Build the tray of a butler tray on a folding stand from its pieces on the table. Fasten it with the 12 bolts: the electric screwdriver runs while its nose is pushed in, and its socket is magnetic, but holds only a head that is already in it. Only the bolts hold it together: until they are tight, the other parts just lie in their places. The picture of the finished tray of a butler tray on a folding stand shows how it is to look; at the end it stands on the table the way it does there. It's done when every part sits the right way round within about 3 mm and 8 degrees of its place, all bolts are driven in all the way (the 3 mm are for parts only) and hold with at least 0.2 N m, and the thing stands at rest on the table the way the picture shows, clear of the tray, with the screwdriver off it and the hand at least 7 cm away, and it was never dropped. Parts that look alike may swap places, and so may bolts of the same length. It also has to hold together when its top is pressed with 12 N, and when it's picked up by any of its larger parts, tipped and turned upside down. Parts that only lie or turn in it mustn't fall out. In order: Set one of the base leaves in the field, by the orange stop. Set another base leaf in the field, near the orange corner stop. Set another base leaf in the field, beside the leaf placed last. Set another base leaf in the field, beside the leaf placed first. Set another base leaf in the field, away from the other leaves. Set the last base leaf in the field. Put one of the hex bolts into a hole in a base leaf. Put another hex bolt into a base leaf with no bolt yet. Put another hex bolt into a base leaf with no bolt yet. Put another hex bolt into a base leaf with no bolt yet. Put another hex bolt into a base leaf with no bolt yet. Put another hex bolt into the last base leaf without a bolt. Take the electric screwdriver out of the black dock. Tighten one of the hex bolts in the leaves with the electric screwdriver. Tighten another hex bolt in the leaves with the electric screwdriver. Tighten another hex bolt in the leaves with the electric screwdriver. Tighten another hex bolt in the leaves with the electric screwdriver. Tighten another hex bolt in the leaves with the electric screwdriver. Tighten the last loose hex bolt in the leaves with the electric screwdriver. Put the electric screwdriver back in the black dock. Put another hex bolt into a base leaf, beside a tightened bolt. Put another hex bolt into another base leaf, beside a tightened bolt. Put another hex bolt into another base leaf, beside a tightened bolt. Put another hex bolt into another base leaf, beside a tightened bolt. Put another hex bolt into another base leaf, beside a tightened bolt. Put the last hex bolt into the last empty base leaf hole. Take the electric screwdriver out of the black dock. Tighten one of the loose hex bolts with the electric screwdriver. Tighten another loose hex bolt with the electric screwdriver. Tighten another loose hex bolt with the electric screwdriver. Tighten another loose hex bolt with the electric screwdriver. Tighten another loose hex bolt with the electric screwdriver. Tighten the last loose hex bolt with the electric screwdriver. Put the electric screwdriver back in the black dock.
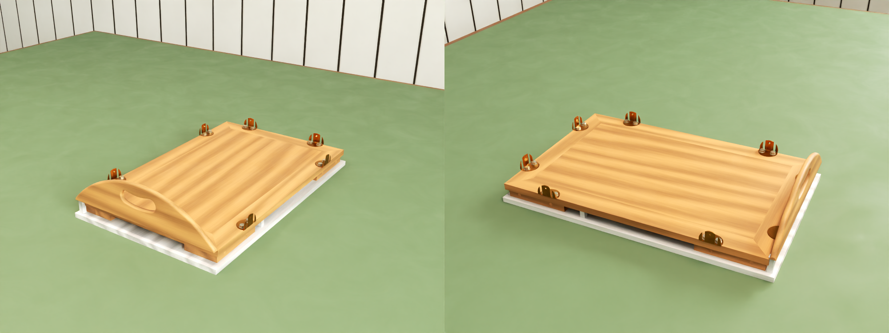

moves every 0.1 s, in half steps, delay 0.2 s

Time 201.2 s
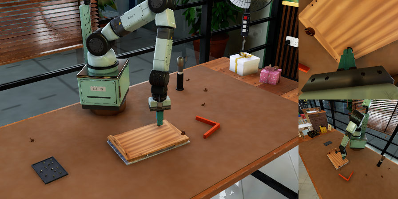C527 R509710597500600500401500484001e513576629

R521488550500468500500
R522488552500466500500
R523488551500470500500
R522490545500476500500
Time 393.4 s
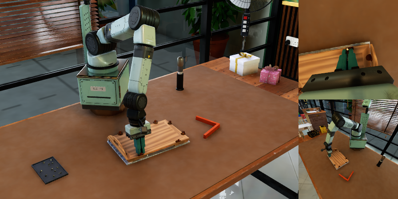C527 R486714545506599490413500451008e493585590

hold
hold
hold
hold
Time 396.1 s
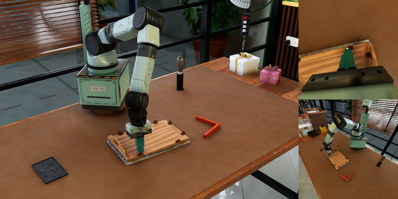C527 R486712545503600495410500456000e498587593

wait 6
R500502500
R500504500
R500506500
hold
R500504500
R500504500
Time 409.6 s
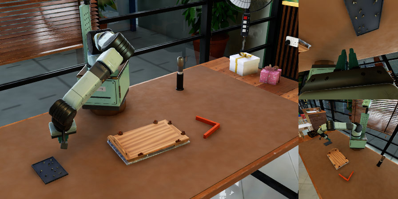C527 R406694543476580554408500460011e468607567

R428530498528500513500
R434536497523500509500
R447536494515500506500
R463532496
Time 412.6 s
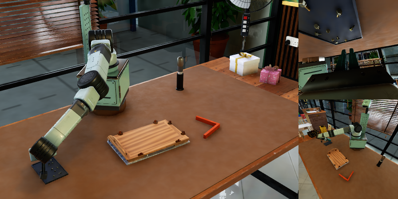C527 R385710541468559574408500460011e440644563

R502512497
R502512497
R501512496
R500510497
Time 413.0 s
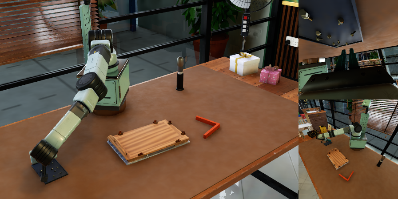C527 R385713540468559574408500460011e439647563

R501510498
R500510500
R500508500
R500506500
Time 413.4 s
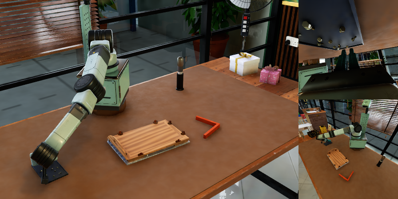C527 R385715540468559574408500460011e437648564

R500504500
R500504500
hold
R500502500
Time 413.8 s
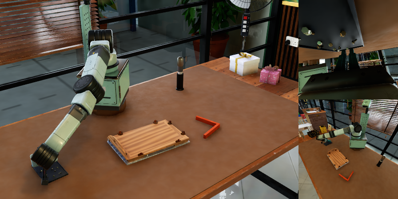C527 R385716540468559574408500460011e436649564

hold
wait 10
R498502499
hold
hold
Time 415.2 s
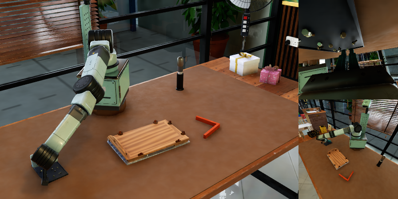C527 R385716540468559574408500460011e436649564

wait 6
R500500500500500500495
hold
hold
R500500500500500500497
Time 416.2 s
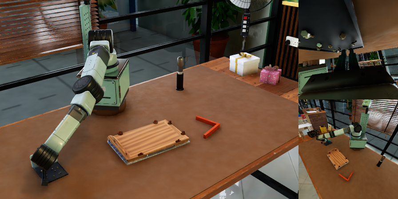C527 R385717540468559574408500460009e435650564

hold
hold
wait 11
R500496500
R501492498
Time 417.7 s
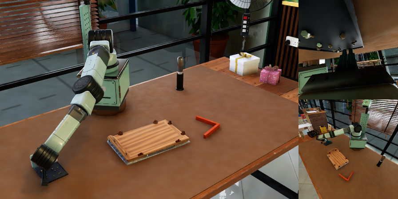C527 R385717540468559574408500460006e435650564

R501486498
R503478500
R512470504
R527462507
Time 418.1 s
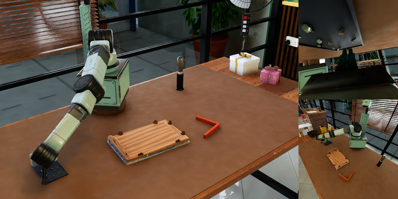C527 R385715540468559574408500460006e436649564

R549450510496500499500
R571440514492498497500
R590438515489498495500
R594448516487498493500
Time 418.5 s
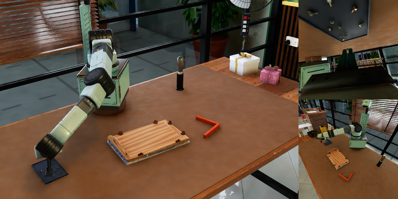C527 R392706541468561573408499460006e448641563

R599460519483498493500
R604472523481498492500
R609484523480498490500
R611490523477498488500
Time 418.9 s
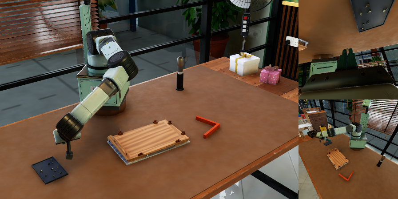C527 R412696545470570565409499458006e471625567

R611496523475498487500
R610500525473498486500
R610502525473498486500e573448569
R607500522472498487500
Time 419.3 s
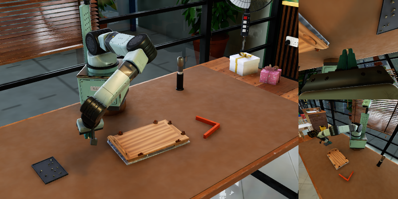C527 R435694550475582551410500457006e490612578

R607498522470498486500
R607498522472498485500
R607500522472496485500
R609500523473496486500e541460583
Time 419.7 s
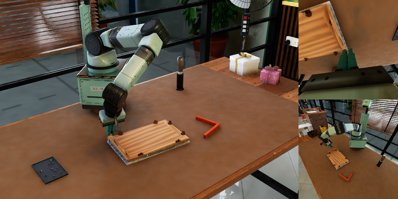C527 R458694555483593532411499455006e505600593

R611500523473498486500
R613500521475498487500
R609502523476498485500
R603506524478498487500
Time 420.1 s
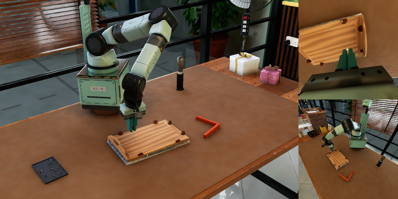C527 R481694560493599513411499454006e513591611

R605512526479498488500e524494573
R606520524483498490500
R603530522486498492500
R595540519487498493500
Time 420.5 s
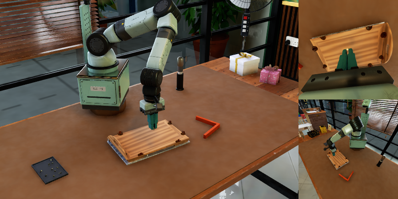C527 R503696565501600497412500452006e518587627

R586546517492498494500
R571542514495500497500
R547532506497500498500
R528528503
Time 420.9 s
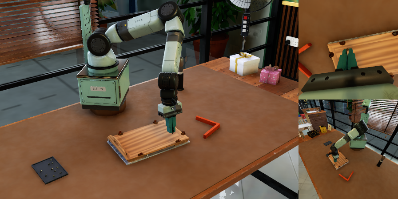C527 R522705569505599490413500451006e523592636

R511520498
R504516498
Re504510501
R500504500
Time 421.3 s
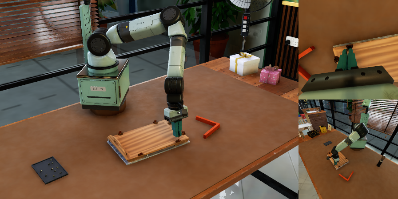C527 R527710569506599489413500451006e525597637

hold
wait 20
R501502498
R501506498
R501508498
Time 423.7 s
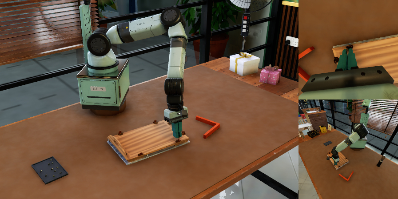C527 R527711569506599489413500451006e526599637

R501508498500502500500
R501506498
R501504498
hold
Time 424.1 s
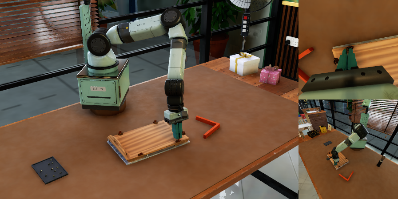C527 R528712569506599489412500452006e526600637

R500502500
hold
R498502499
hold
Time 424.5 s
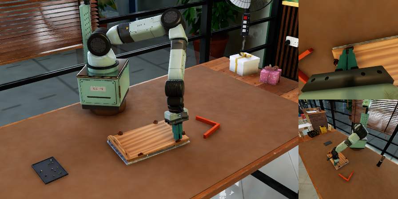C527 R528713569506599489412500452006e526600637

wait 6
R500502500
R500504500
R500504500
R500504500
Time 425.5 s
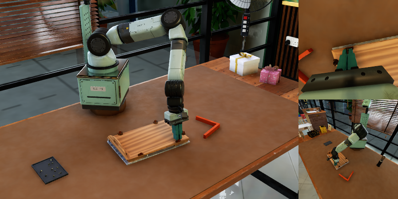C527 R528713569506599489412500452006e526601636

R500504500
R500504500
R500504500
R500504500
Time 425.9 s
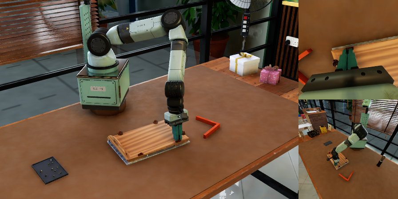C527 R528714569506599489412500452006e526601636

R500506500
hold
R500504500
hold
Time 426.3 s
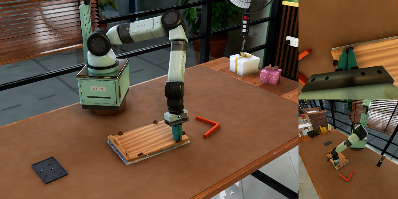C527 R528714569506599489412500452006e526601636

hold
hold
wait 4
Re479460460
hold
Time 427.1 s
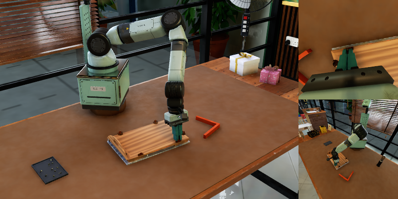C527 R528714569506599489412500452006e526601636

R500504500498500499503
hold
hold
hold
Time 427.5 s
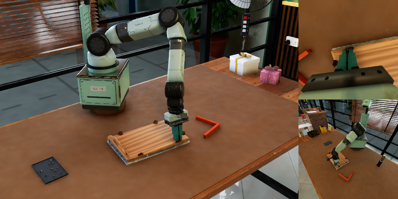C527 R528714569506599488412500452008e524596631

hold
hold
hold
hold
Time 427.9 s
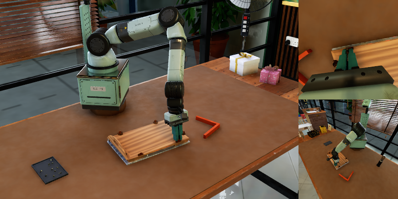C527 R528714569506599488412500452009e524596631

hold
hold
hold
hold
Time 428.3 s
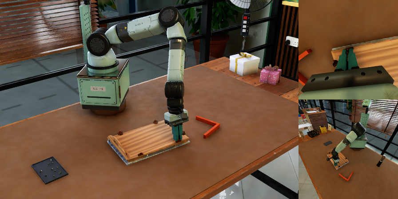C527 R528714569506599488412500452009e524596631

hold
hold
hold
hold
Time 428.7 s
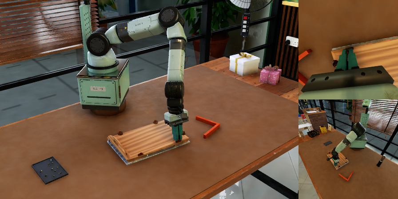C527 R528714569506599488412500452009e524596631

hold
hold
hold
hold
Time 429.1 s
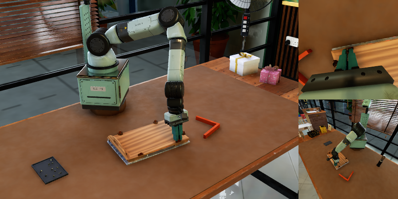C527 R528714569506599488412500452009e524596631

hold
hold
R499502502
R499498502503502502500
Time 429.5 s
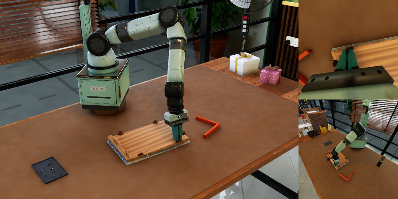C527 R528714569506599488412500452009e524596631

R499494502506502502500
R500490500506502502500
R498490499507502505500
R500494500507502505500
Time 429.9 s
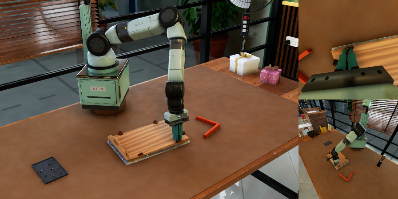C527 R527713569505599491412500453009e524596631

R500498500505502503500
hold
R503500500502500501500
hold
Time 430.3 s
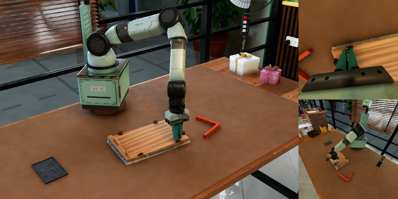C527 R527712569502600495411500454009e524597631

R500500500501500498497
hold
R500500500500500500497
R500500500500500500497
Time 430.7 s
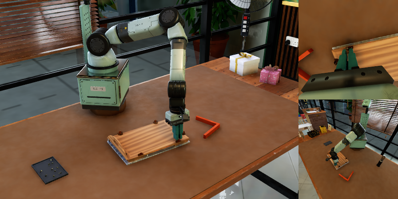C527 R528712569503600495411500454009e524597630

hold
hold
hold
hold
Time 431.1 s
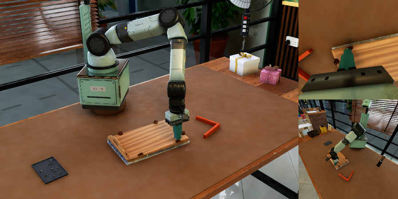C527 R527712569503600495411500454000e524597630

hold
hold
hold
hold
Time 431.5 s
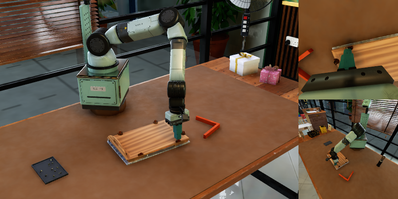C527 R528712569503600495411500454000e524597630

hold
hold
hold
hold
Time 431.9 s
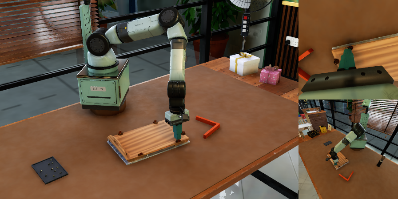C527 R528712569503600495411500454000e524597630

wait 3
R500502500
R500504500
R500504500
R500504500
R500504500
R500504500
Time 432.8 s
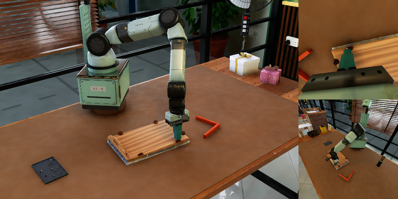C527 R528713569503600495411500454000e524598630

hold
hold
hold
hold
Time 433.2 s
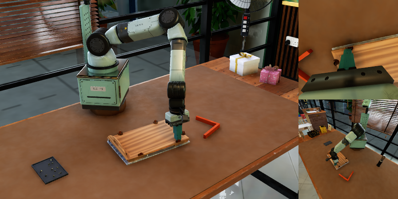C527 R528713569503600495411500454000e524598630

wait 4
Re492490487
hold
hold
R500504503
R499504504
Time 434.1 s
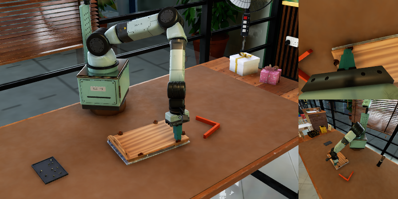C527 R528713569503600495411500454000e523596628

hold
R498504503
R498504503
R499504504
